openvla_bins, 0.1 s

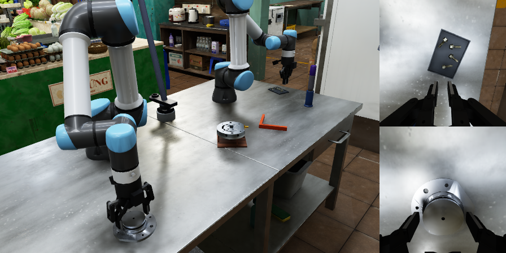R -169 273 917, 4 90 44, 74 -32 59, 84. L 595 -287 1895, 4 90 43, 71 -33 63, 19. Camera 673, -4 -90 -43

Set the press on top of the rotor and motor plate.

128 128 128 128 128 128 252 128 128 128 128 128 128 57
